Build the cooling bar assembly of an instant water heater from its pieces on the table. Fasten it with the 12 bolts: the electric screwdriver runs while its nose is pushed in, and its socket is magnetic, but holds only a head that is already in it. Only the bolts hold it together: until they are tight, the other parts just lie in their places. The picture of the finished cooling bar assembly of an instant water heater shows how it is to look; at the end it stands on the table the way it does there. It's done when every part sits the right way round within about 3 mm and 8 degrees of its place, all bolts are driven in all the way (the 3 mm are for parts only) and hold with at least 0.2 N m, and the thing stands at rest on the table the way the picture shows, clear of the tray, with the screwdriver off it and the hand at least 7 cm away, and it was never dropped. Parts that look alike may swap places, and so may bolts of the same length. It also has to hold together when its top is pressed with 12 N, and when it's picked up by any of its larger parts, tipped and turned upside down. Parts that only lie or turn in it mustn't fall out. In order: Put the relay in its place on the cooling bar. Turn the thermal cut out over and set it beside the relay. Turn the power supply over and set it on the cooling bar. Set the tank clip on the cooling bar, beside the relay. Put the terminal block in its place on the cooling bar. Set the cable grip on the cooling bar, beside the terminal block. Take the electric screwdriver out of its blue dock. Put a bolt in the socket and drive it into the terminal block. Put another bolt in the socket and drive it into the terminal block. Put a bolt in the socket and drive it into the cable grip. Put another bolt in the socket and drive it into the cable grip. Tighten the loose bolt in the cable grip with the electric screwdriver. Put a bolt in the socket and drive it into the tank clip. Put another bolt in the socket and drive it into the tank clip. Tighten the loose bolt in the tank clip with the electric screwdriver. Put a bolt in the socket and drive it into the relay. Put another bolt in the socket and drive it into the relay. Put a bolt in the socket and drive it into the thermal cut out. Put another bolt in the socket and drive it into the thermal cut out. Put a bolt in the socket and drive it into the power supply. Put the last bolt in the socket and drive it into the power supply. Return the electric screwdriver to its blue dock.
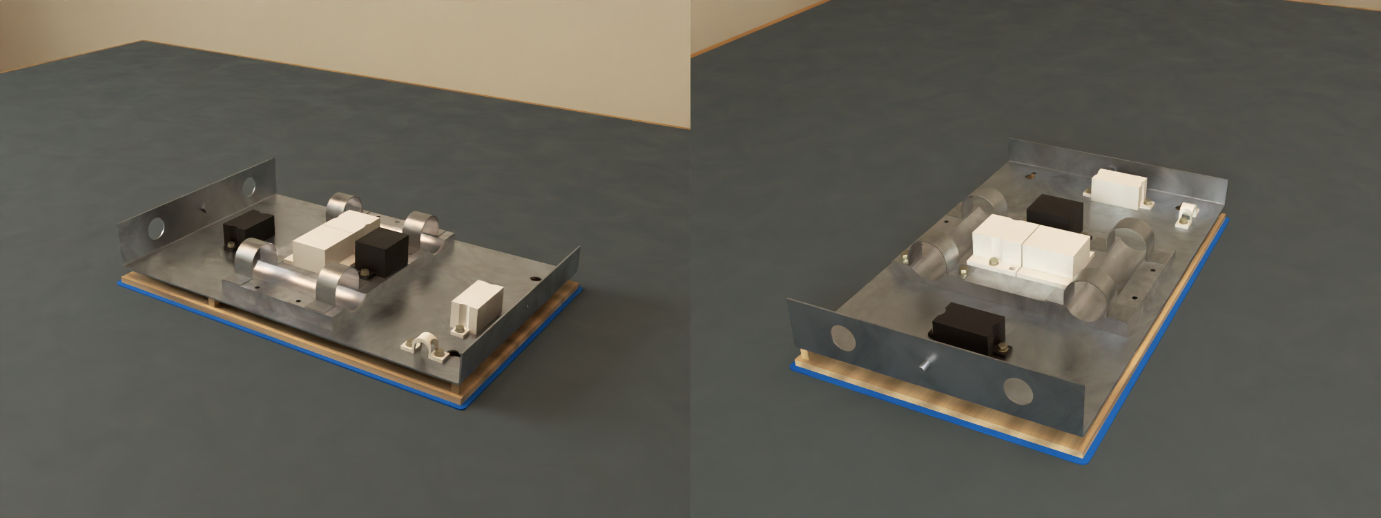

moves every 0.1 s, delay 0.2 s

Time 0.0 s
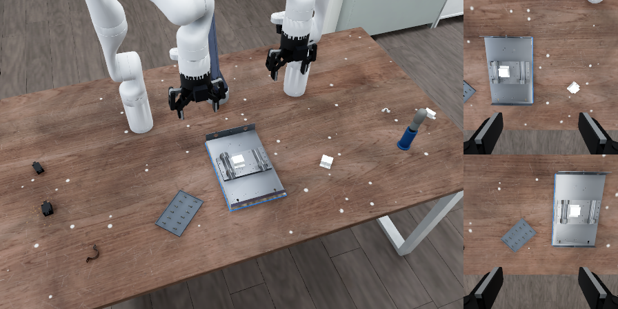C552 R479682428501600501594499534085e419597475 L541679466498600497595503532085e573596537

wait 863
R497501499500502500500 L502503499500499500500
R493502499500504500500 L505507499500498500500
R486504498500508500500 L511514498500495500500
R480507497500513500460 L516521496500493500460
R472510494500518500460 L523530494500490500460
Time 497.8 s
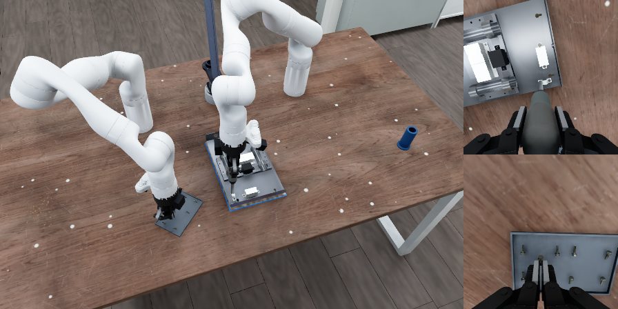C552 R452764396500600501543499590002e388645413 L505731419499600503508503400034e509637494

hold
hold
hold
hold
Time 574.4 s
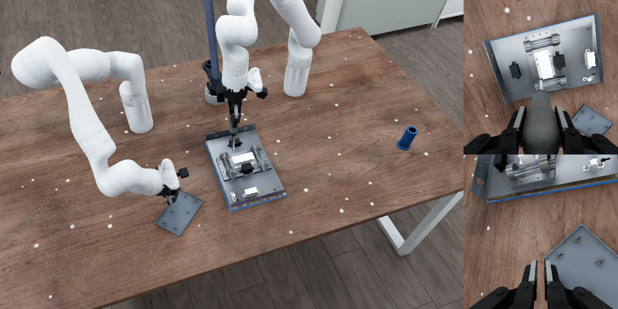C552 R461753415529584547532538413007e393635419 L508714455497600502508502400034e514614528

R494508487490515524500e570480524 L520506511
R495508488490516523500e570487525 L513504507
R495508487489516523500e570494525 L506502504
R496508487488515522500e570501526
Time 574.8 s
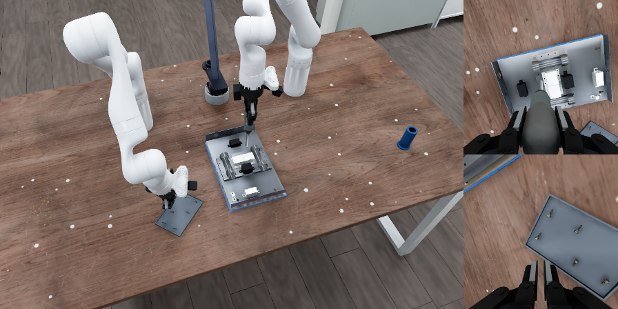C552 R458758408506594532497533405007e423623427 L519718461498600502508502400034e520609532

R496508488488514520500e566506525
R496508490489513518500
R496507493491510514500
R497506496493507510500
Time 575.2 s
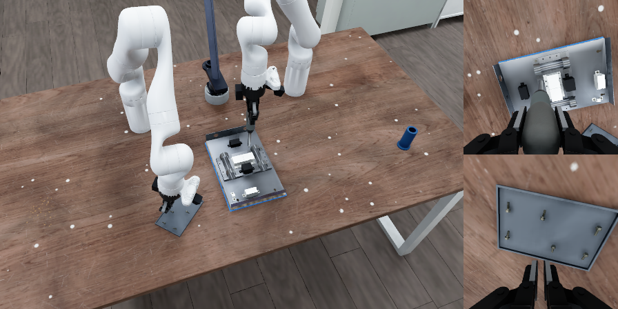C552 R455762402484597518468513406007e450623437 L520718462498600502508503400034e521609533

R497505498495504506500
R499503499498501503500
R499500499
hold
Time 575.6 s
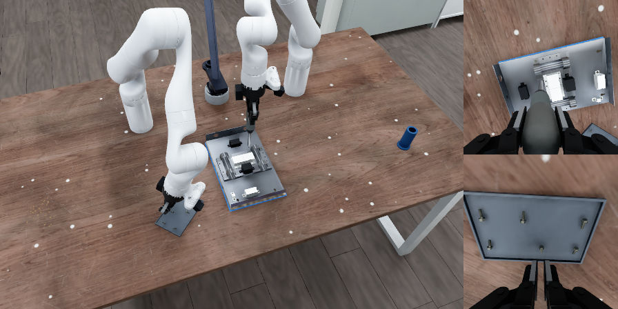C552 R454764400473596512458500409007e462626441 L520718462498600502508503400034e521609533

hold
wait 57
L501500500
L501503501
L501506501
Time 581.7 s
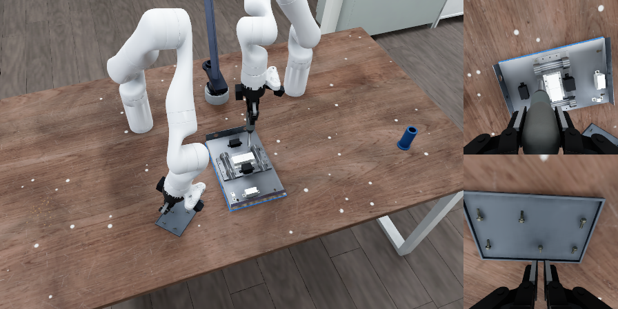C552 R454764400473596512459500409007e462626441 L520718462498600502508503400034e521609533

L501510502
L501511501
L501511501
L500509501
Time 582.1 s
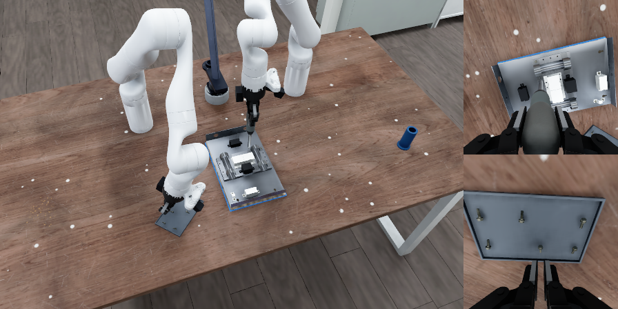C552 R454764400473596512459500409007e462626441 L520721462498600503508503400034e520609532

L500506501
L500503500
L500502500
L500502500
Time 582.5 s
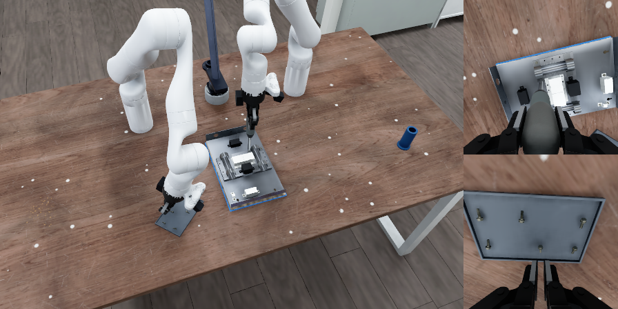C552 R454764400473596512459500409007e462626441 L520725463498600502508503400034e519610531

hold
L501500499
hold
hold
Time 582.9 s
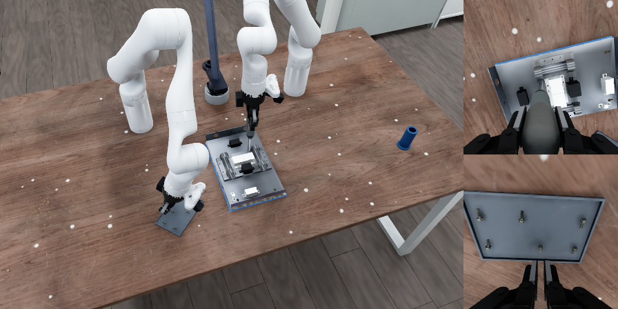C552 R454764400473596512459500409007e462626441 L520726463498600503508503400034e519610530

hold
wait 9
L499501501
L499502501
L500502501
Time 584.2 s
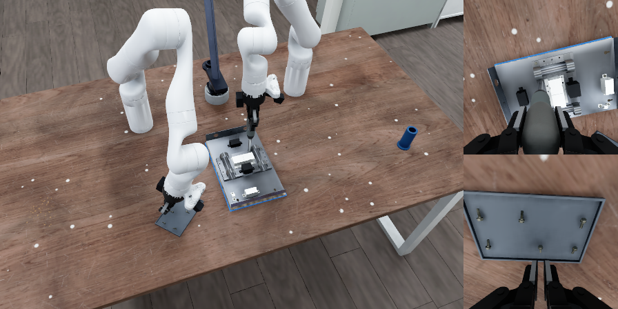C552 R454764400473596512459500409007e462626441 L520726463498600502508503400034e519610530

hold
hold
hold
hold
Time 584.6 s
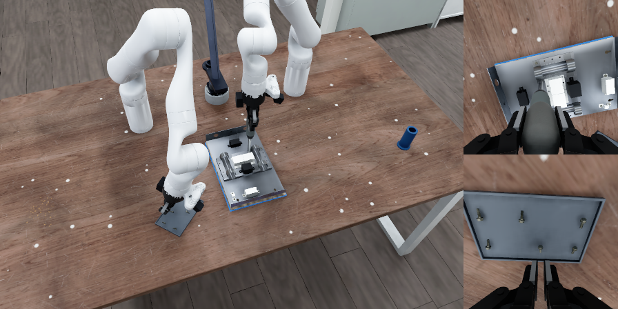C552 R454764400473596512459500409007e462626441 L520727463498600502508503400034e519610530

hold
hold
hold
hold
hold
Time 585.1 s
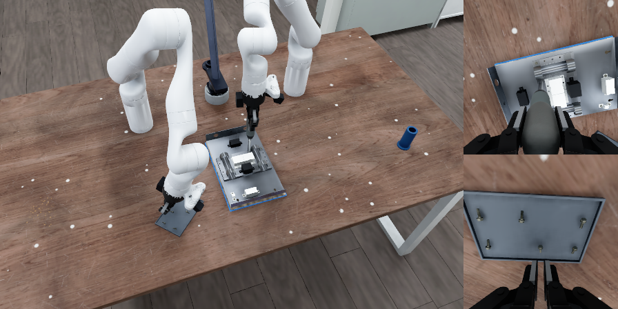C552 R454764400473596512459500409007e462626441 L520727463498600502508503400034e519610530

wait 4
L501500499
hold
L501501498
hold
hold
L500501501
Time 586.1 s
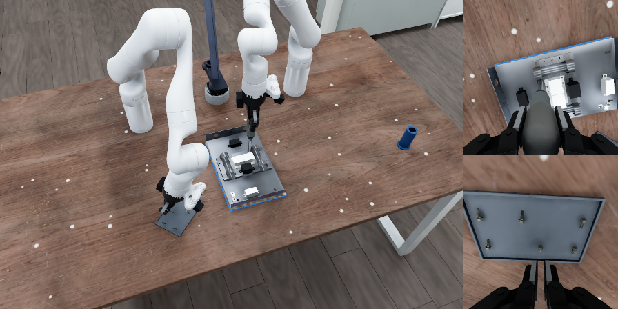C552 R454764400473596512459500409007e462626441 L520727462498600503508503400034e519611530

hold
hold
L500501501
hold
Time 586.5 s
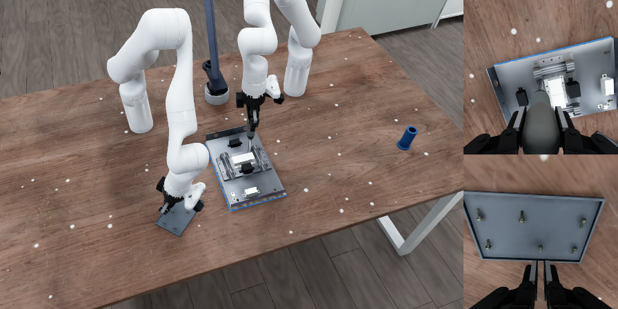C552 R454764400473596512459500409007e462626441 L520727462498600502508502400034e519611530

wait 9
L500501501
L499501502
hold
hold
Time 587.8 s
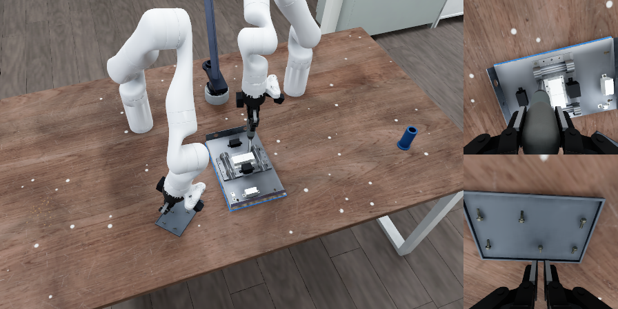C552 R454764400473596512459500409007e462626441 L520727463498600502508502400034e519610530

hold
hold
L500500500
hold
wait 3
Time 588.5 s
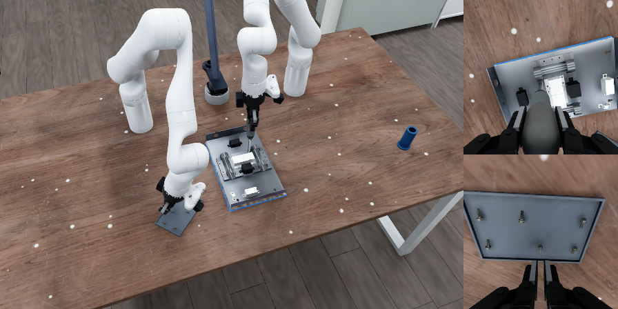C552 R454764400473596512459500409007e462626441 L520727463498600502508502400034e519610531

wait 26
R500502500 L500501500
R500504500 L500502500
R500506501500499500500 L500504500
R500507501 L500505501
R500508501500499500500 L500505501
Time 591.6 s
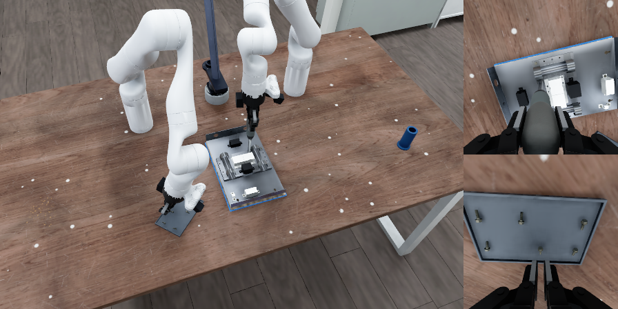C552 R454765400473596512459500409007e462626441 L520727463498600502508502400034e519611530

R499508500
R499506500
R499504500
R500503500 L500504501
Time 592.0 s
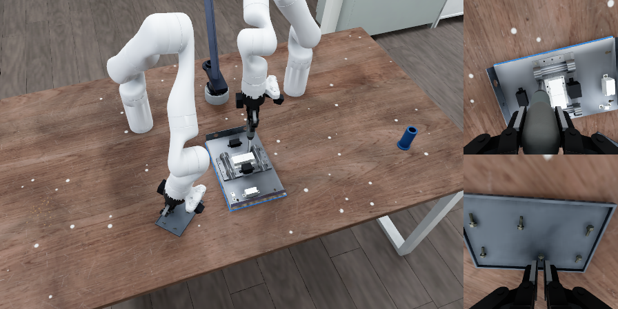C552 R454768400473596512460500408007e463628440 L520728463498600502509502400034e518611530

hold
R500501500
R500501500500500500495
hold
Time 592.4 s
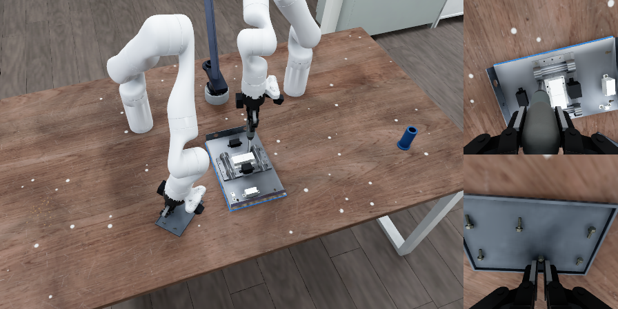C552 R454769400473596512460500408007e464629439 L520728463498600502509502400034e518611530

hold
hold
hold
hold
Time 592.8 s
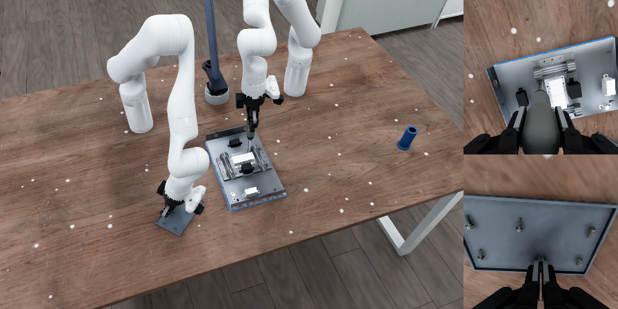C552 R454769400473596512460500408002e464629439 L520728463498600502509502400034e518611530

L500504501
hold
L500504501
R500498499 L500504501
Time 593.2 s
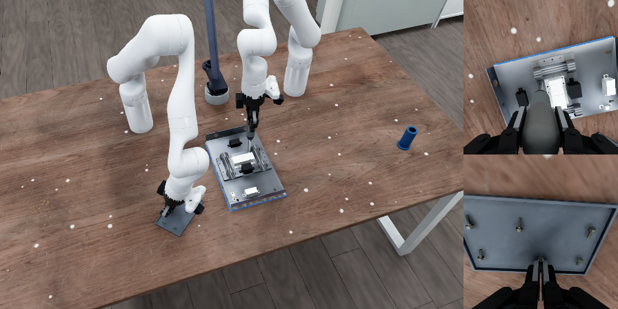C552 R454769400473596512460500408002e464629439 L520728463498600502509502400034e518611530

R500493500
R500489500 L500504501
R500488500
R500492500 L500504501
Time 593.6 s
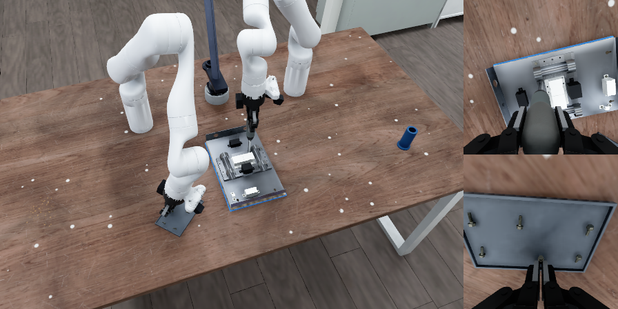C552 R454767400473596512460500408002e463628439 L520728463498600502509502400034e518611530

hold
R500499500 L500504501
hold
hold
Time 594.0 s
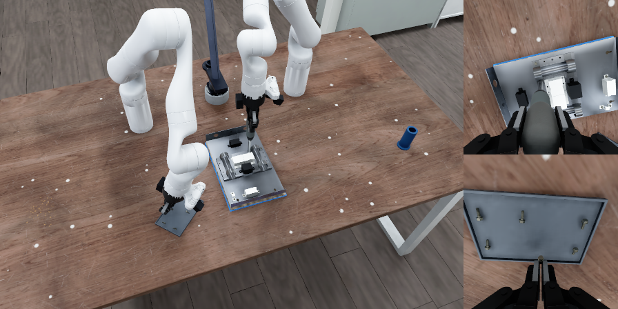C552 R454764400473596512460500408002e462626441 L520728463498600502509502400034e518611530

hold
L500504502
hold
L500504501
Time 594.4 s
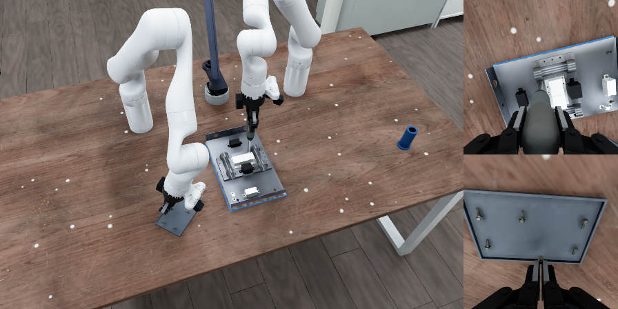C552 R454764400473596512460500408002e462626441 L520728463498600502509502400034e518611530

hold
hold
hold
hold
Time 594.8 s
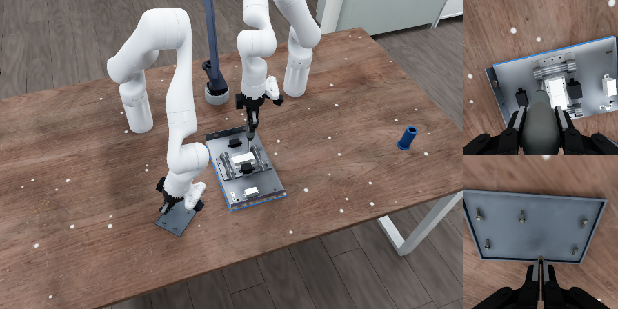C552 R454764400473596512460500408002e462626441 L520728463498600502509502400034e518611530

hold
L500504501
hold
hold
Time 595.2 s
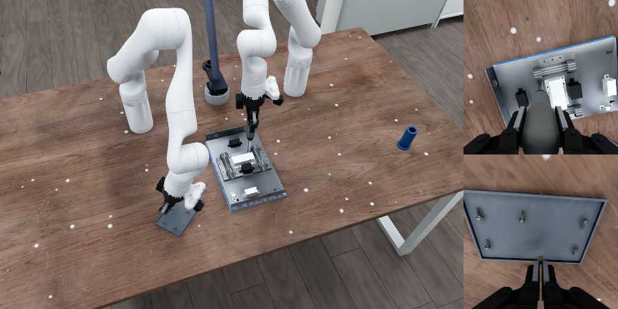C552 R454764400473596512460500408002e462626441 L520728463498600502509502400034e518611530

L500504500
hold
hold
L501504501
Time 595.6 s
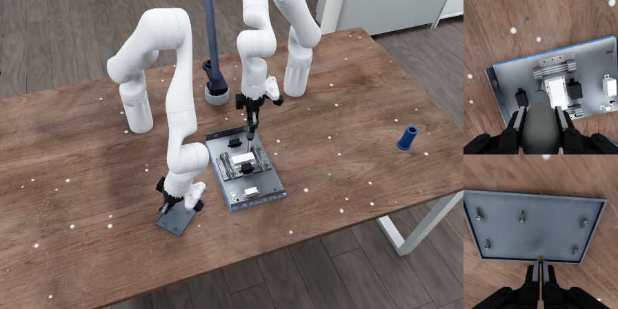C552 R454764400473596512460500408002e462626441 L520729463498600502509503400034e518611530

hold
hold
hold
hold
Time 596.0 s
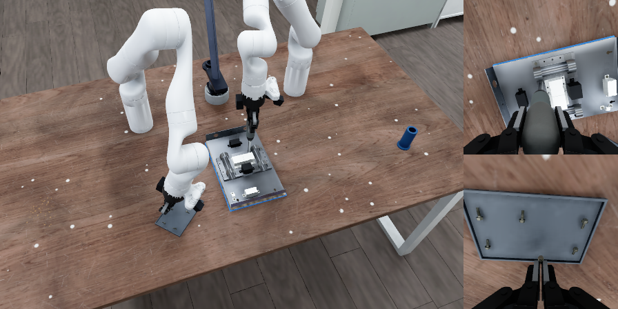C552 R454764400473596512460500408002e462626441 L520729463498600502509502400034e518611529

hold
hold
hold
hold
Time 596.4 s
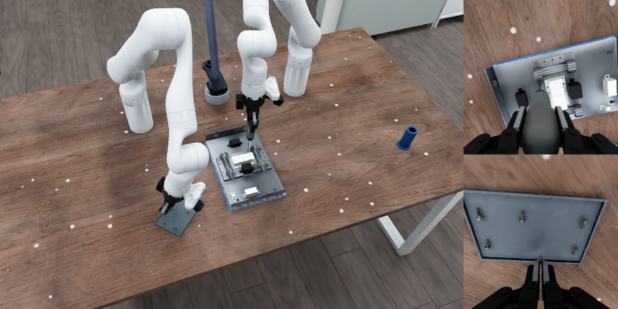C552 R454764400473596512460500408002e462626441 L520729463498600502509502400034e518611529

hold
hold
hold
hold
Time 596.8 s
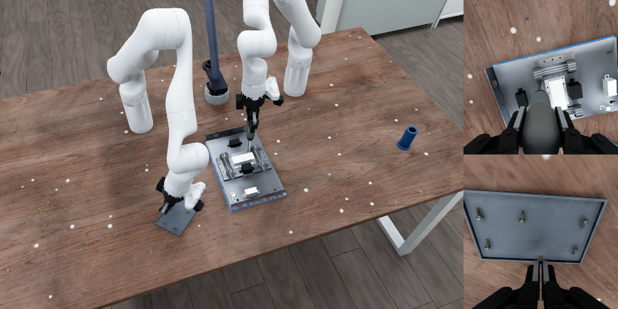C552 R454764400473596512460500408002e462626441 L520729463498600502508502400034e518611529

hold
hold
hold
hold
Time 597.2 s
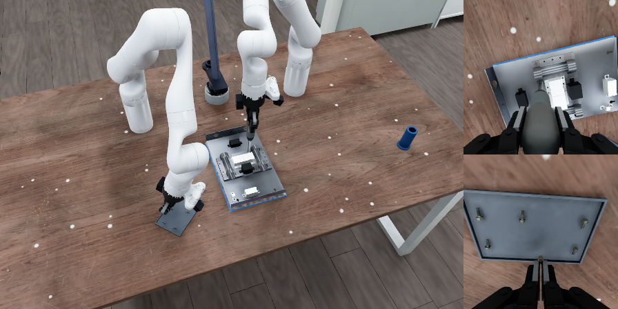C552 R454764400473596512460500408002e462626441 L520729463498600502508502400034e518611529

hold
hold
hold
hold
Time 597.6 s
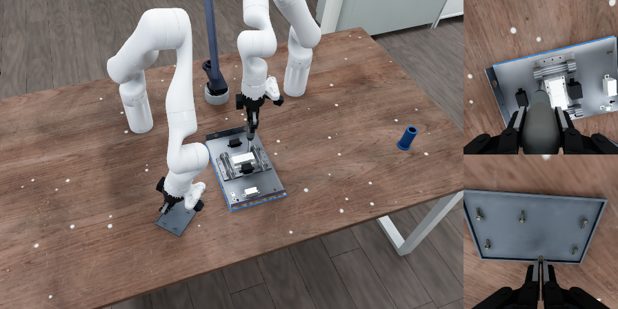C552 R454764400473596512460500408002e462626441 L520729463498600502508502400034e518611529

hold
hold
hold
hold
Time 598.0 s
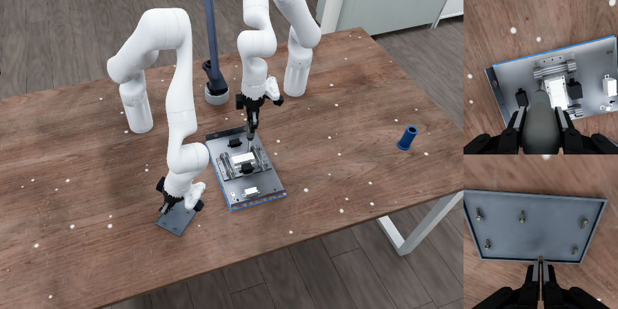C552 R454764400473596512460500408002e462626441 L520729463498600502508502400034e518611529

hold
hold
hold
hold
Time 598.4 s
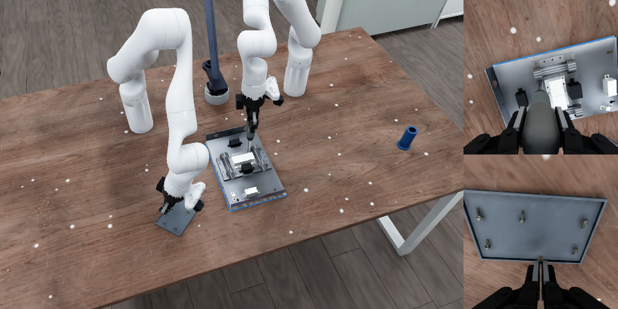C552 R454764400473596512460500408002e462626441 L520729463498600502508502400034e518611529

hold
hold
hold
hold
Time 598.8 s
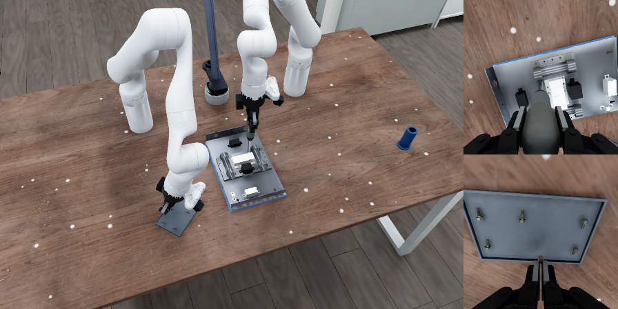C552 R454764400473596512460500408002e462626441 L520729463498600502508502400034e518611529

hold
hold
R501500501501498499500 L500502501
R501499503503497497500 L500500501
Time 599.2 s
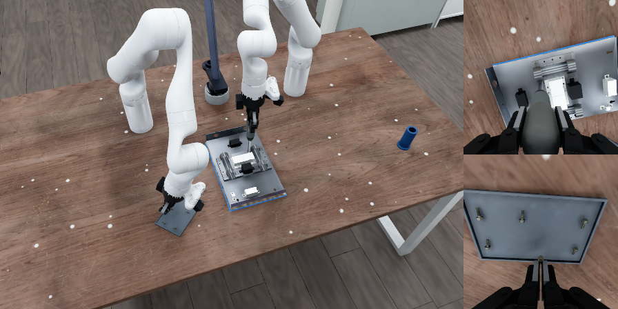C552 R454764400473596512460500408002e462626441 L520729463498600502508502400034e518611529

R502497506505494493500 L500496501
R504495508508491489500 L500492500
R506494511510488485500e458490485 L501486500
R506494513511486482500e443492478 L501480500
